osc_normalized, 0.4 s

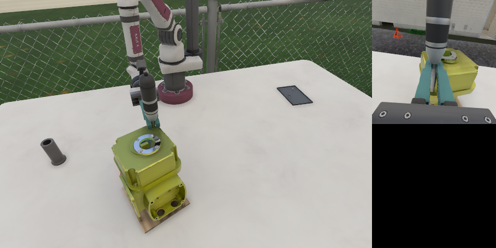R 437 -130 206, 98 9 -15, 9 -100 1, 10. Camera 866 -125 561, -74 15 -65, 22 97 -4

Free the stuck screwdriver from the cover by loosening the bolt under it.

[0.000, 0.000, 0.000, 0.000, 0.000, 0.000, 0.99]
